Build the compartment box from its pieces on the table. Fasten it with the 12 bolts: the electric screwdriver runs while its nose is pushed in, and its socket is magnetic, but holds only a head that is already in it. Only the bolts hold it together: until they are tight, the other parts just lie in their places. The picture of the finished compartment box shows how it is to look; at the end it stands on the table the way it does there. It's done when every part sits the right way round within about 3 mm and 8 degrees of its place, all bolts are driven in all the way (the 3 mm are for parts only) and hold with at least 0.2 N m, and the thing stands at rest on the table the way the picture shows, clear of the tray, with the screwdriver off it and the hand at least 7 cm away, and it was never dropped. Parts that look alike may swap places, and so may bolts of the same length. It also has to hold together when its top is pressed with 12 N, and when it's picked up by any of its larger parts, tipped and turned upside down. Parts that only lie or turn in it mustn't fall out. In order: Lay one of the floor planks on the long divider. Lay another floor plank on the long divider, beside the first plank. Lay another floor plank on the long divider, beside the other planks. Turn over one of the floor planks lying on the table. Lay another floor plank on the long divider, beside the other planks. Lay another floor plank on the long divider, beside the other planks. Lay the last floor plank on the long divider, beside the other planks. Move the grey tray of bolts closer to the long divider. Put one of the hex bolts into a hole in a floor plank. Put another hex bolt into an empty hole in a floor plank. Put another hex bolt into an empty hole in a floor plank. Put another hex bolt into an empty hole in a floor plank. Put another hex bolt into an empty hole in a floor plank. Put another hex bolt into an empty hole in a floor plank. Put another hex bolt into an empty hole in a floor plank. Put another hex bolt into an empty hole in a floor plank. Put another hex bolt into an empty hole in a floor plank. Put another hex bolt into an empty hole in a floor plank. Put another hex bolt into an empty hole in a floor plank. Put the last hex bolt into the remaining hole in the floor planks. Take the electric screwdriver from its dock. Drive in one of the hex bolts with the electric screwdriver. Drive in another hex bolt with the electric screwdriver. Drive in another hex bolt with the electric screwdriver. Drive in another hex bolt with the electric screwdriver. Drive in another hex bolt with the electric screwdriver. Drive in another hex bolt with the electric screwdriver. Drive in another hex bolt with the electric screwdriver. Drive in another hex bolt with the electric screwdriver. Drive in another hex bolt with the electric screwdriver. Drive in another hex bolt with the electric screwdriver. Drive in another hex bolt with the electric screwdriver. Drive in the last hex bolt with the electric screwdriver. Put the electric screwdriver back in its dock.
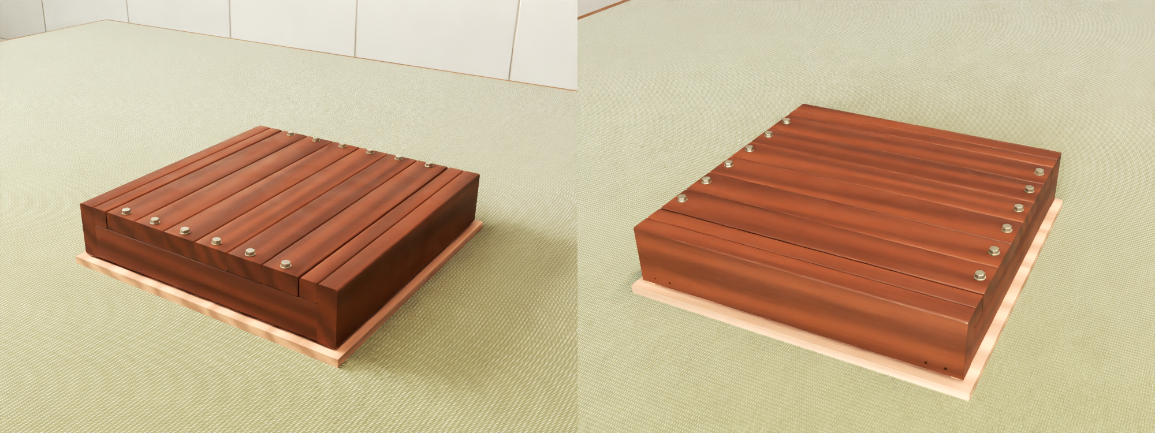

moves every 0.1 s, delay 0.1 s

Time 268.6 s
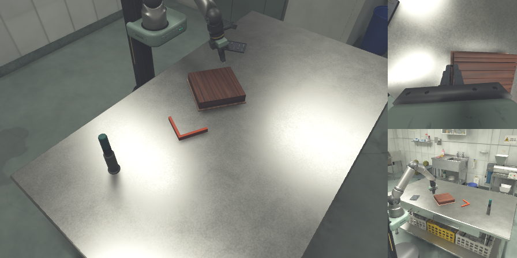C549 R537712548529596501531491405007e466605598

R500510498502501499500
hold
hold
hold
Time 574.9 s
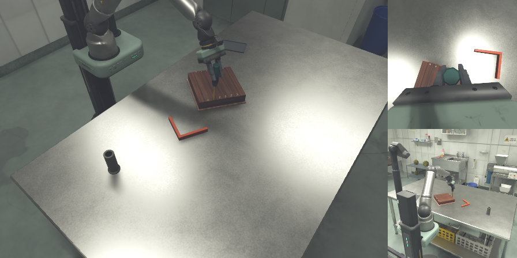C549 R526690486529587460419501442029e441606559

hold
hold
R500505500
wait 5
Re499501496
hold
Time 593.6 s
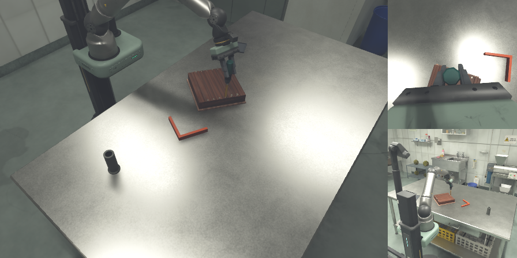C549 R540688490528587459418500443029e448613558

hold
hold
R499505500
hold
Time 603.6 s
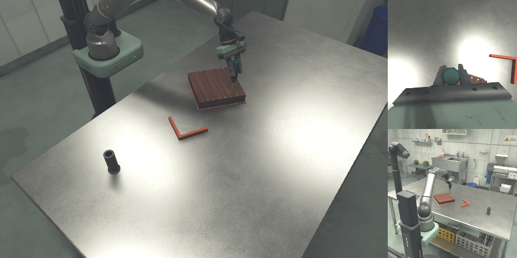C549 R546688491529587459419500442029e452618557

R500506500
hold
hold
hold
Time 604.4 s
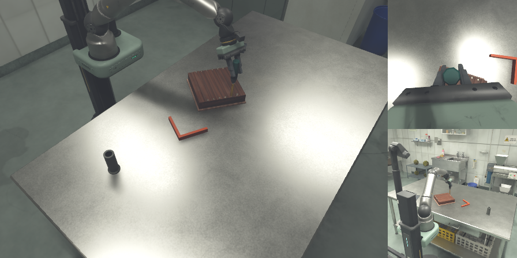C549 R546689491529587460419500442029e452618557

hold
hold
hold
R500506501
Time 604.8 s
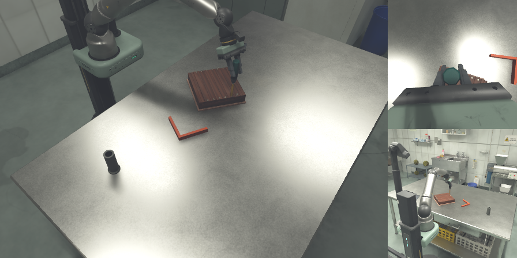C549 R546689491529587460419500442029e452618557

hold
hold
hold
hold
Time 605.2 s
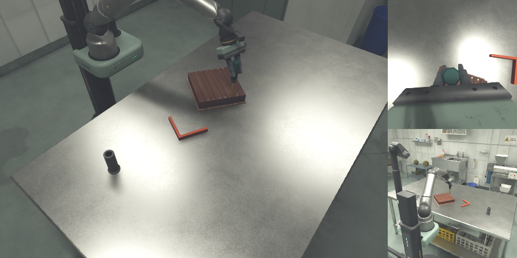C549 R546689491529587459419500442029e452618557

hold
R500506500
hold
hold
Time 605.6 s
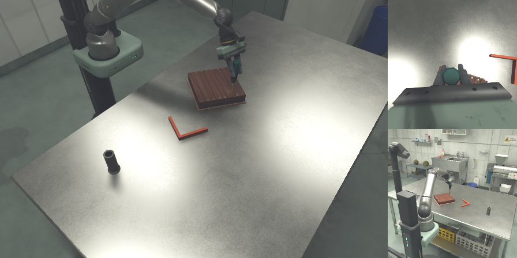C549 R546689491529587460419500442029e452618557

hold
hold
hold
R500506501
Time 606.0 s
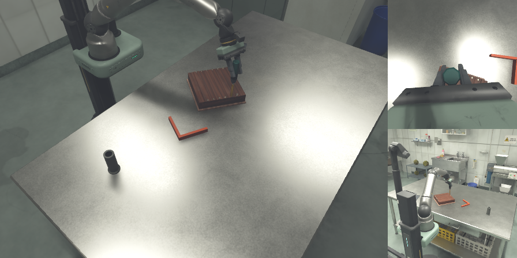C549 R546689491529587460419500442029e452618557

hold
hold
hold
hold
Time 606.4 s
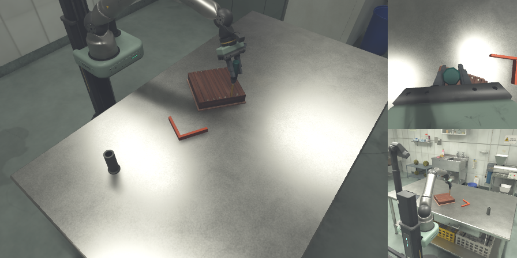C549 R546689491529587459419500442029e452618557

R500506500
hold
hold
hold
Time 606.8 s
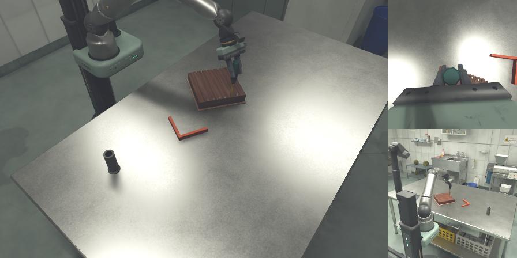C549 R546690491529587460419500442029e452618557

R500506501
hold
hold
hold
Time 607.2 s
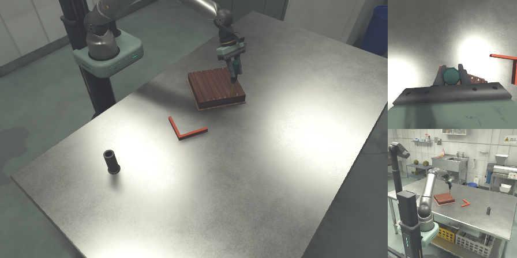C549 R546690491529587459419500442029e452618557

hold
hold
hold
hold
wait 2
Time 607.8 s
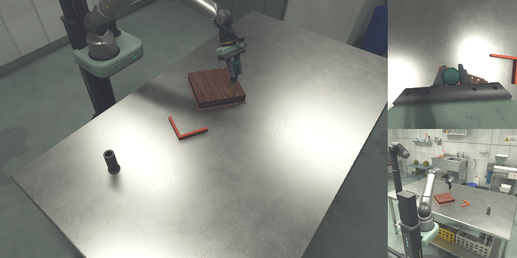C549 R546690491529587459419500442029e452618557

hold
R498506499502501499500
R493505495505500494500
R488504492509500490500
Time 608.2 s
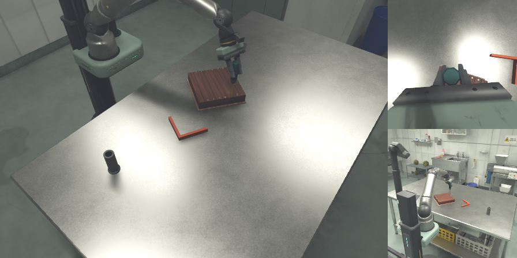C549 R546690491530587460418501442029e452617557

R485505489511500487500
R484508489511500486500
R485508490510501487500
R488505492508501490500
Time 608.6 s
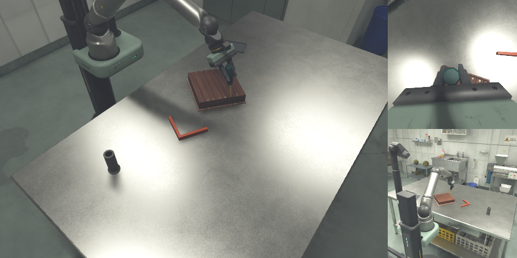C549 R540690487547584473422526444029e440610547

R493498496504500495500
R501491501500500500500
R512487508496500507500
R521486513493500510500
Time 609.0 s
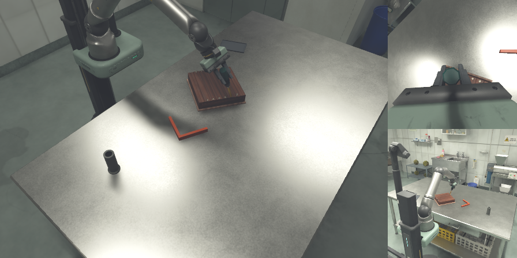C549 R537690484554581478424535446029e435608543

R527491516489500514500
R529491516488500516500
R526493514490500514500
R519496509492500510500
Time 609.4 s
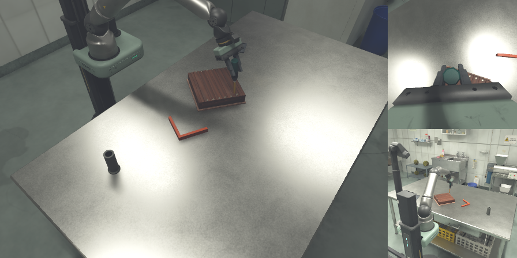C549 R548685491537587466419512442029e449615554

R509498505
R503499502499500501500
hold
hold
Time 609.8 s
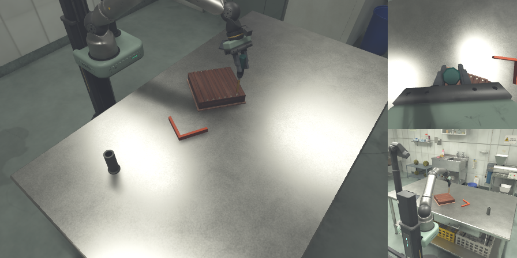C549 R553684493529587460418500442029e455622557

hold
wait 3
R500500500
R500503499
R500507498
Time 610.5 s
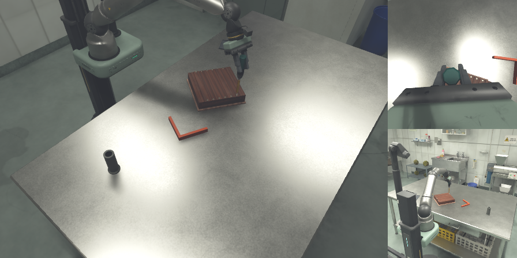C549 R553684493529587460418500442029e455622557

R500508499
R500507500
R499508501
R500509500
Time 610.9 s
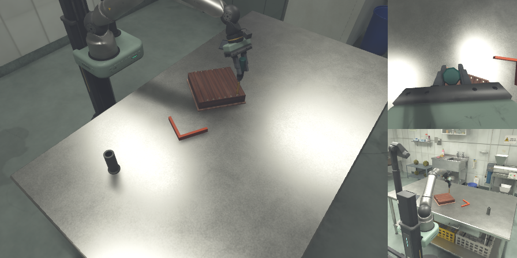C549 R553687493529587459418500442029e456623556

hold
hold
hold
hold
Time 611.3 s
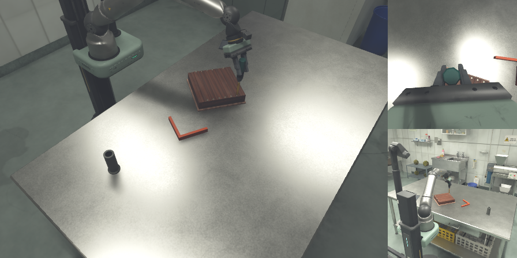C549 R553688493529587459419500442029e456623556

R499505500
hold
hold
R500506500
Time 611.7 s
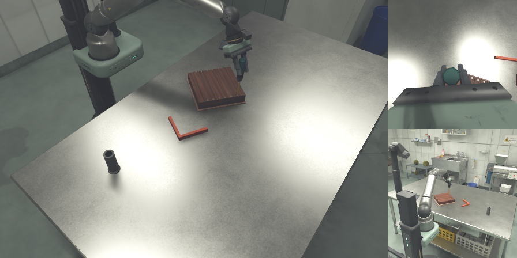C549 R553688492530586459418501442029e456623556

hold
hold
hold
hold
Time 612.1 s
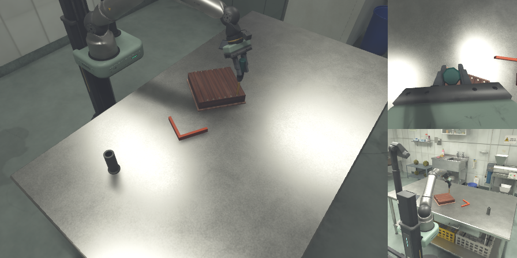C549 R553688493529587459418501442029e456623556

R499506500
hold
hold
hold
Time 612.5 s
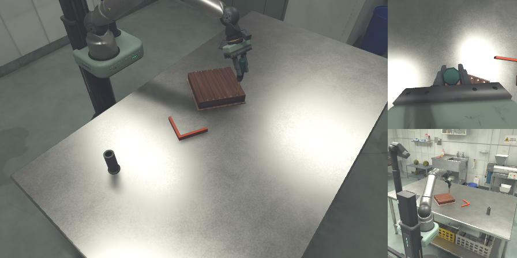C549 R553688492529586459418500442029e456623556

hold
hold
hold
hold
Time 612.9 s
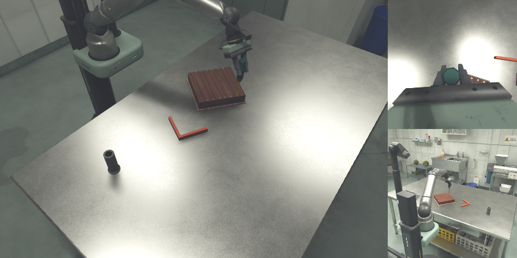C549 R553688492529586459418500442029e456623556

hold
hold
hold
hold
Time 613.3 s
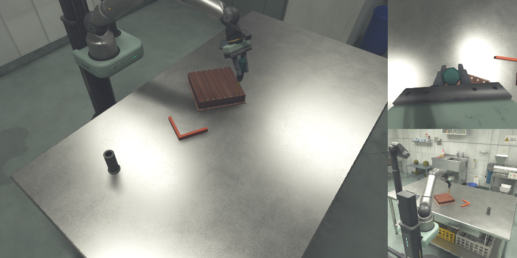C549 R553688493530586459419501442029e456623556

hold
hold
hold
hold
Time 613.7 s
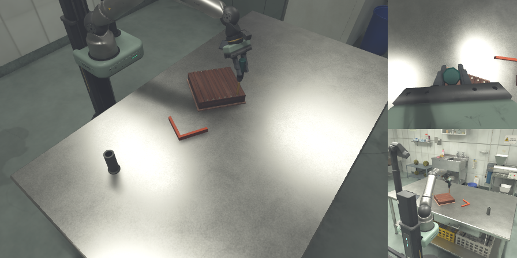C549 R553688492530586459419501442029e456623556

hold
hold
R500506500
R501506500
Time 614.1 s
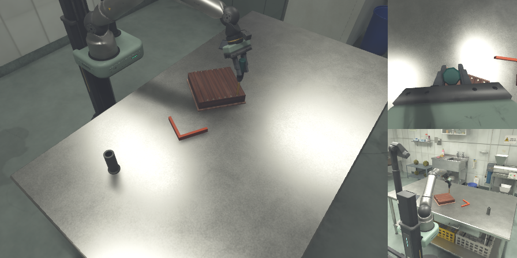C549 R553688492530586459418501442029e456623556

R502506500
R502506501
R502506502
R501506502
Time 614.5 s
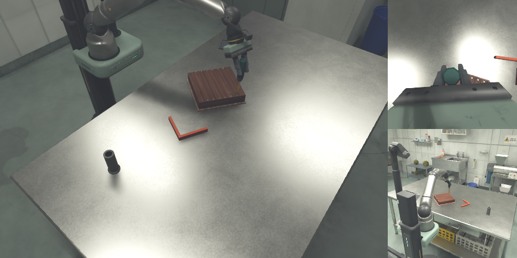C549 R553688493528587460418500442029e457624556

R501506502
R500506502
R499506502
R498506501
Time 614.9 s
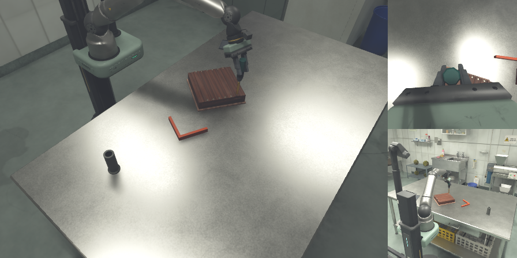C549 R553688494529587460419500442029e456623557

R498506500
R497506499
R497506498
R497507498
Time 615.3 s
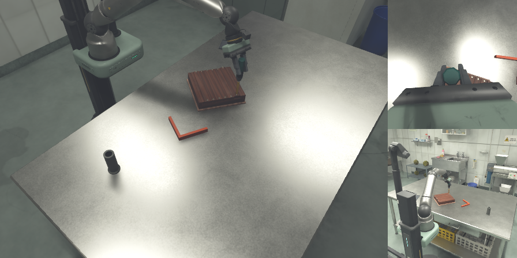C549 R552688493530586459419501442029e455622557

R498507497
R498507497
R499507497
R499507497
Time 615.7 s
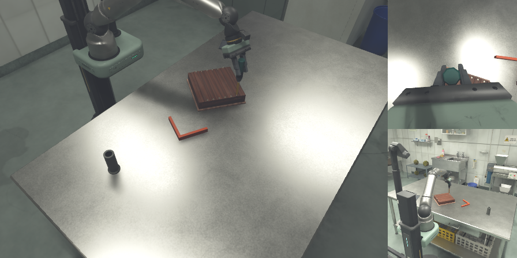C549 R552688493530586460419502442029e455622556

R500507497
R500507497
R501507497
R502506497
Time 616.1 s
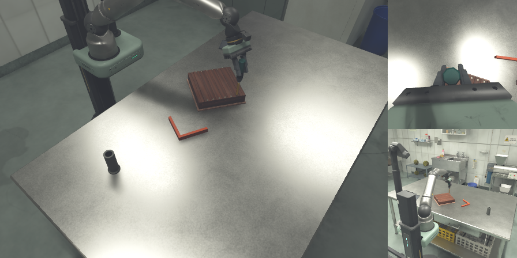C549 R553688492530587461419501442029e456623556

R502506498
R502506498
R503506499
R503506500
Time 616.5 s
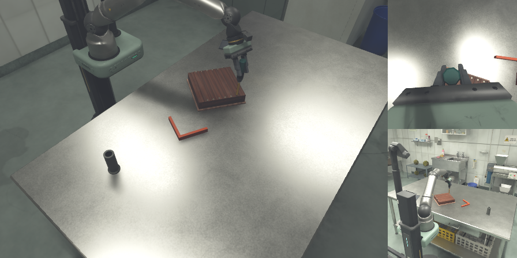C549 R553688492528588461419500442029e457624555

R503506501
R502506501
R501506502
hold
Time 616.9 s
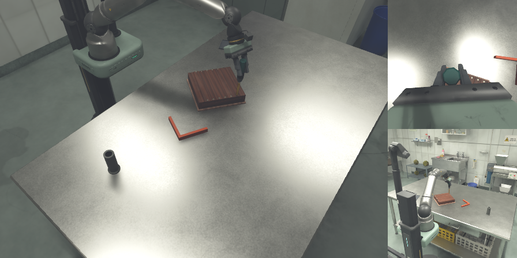C549 R553689493528587460418499442029e457625556

R500506501
R499506499
hold
R499506499
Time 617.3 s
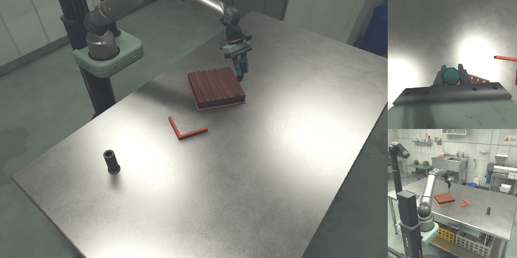C549 R553689493529587459419500442029e456623557

hold
hold
hold
hold
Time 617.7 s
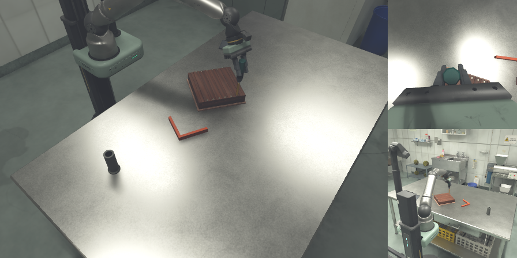C549 R553689493529587460419500442029e456623556

hold
hold
R500506500
hold
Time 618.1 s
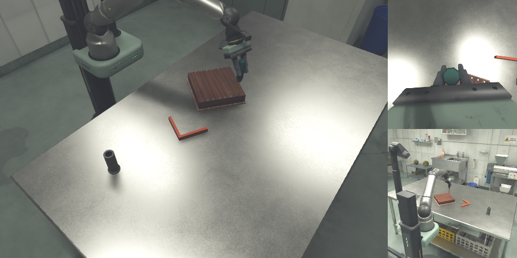C549 R553689493529587460419500442029e456623556

hold
R500506500
hold
hold
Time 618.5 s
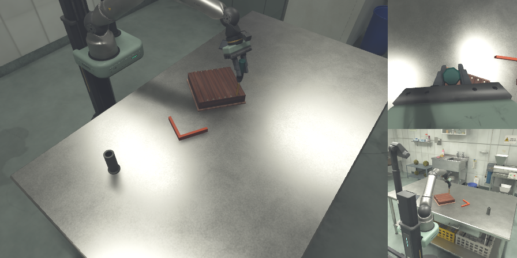C549 R553689493529587460419500442029e456623556

R500506500
hold
R500507500
hold
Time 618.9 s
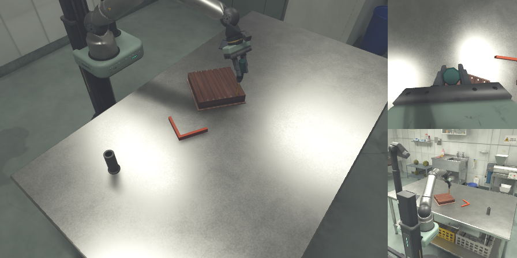C549 R553689493529587460419500442029e456623556

hold
hold
hold
hold
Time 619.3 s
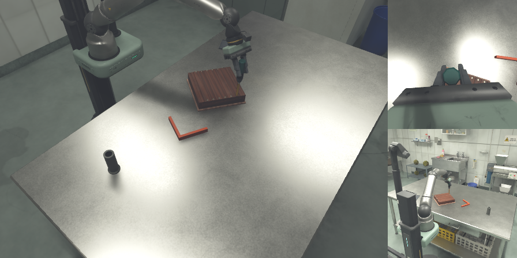C549 R553689493529587460419500442029e456623556

hold
hold
hold
R500506500
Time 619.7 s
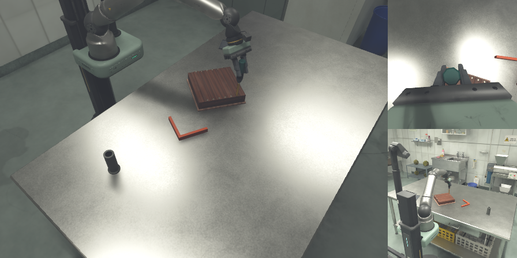C549 R553689493529587460419500442029e456623556

hold
hold
R500506500
hold
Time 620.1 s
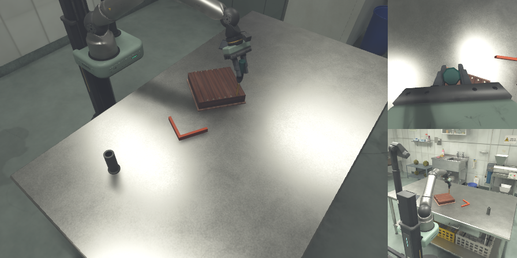C549 R553689493529587460419500442029e456623556

hold
R500506500
hold
hold
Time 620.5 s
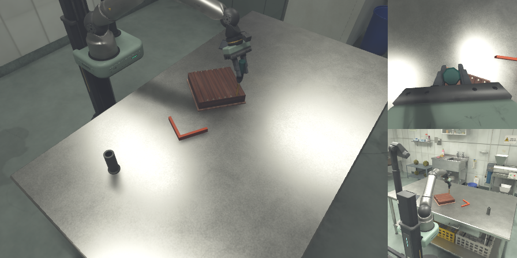C549 R553690493529587460419500442029e456623556

R500506499
hold
hold
R500506500
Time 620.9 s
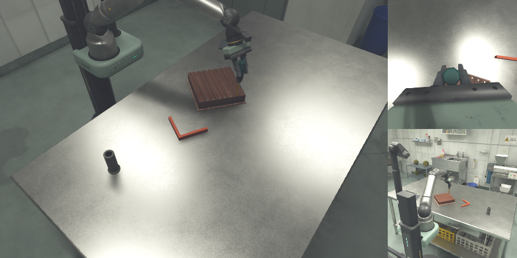C549 R553690493529587460419500442029e456623556

hold
hold
hold
hold
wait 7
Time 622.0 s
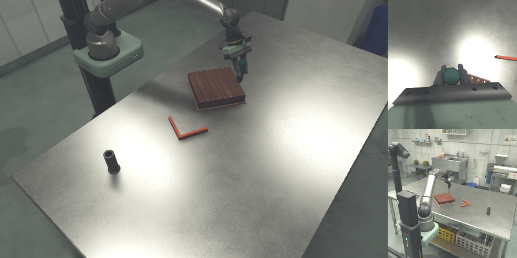C549 R553690493529587460419500442029e456623556

hold
hold
hold
hold
